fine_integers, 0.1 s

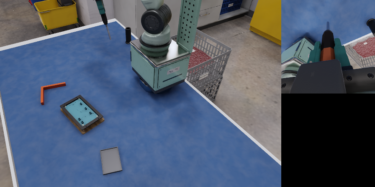R 139 -367 1083, -10 19 -98, -45 -89 -13, 27. Camera 574 795 1602, -37 -62 -69, -86 51 0
13875,-36674,108321,-28902,6680,2145,2734

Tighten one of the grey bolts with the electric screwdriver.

18016,-33066,108119,-28939,6583,2445,0
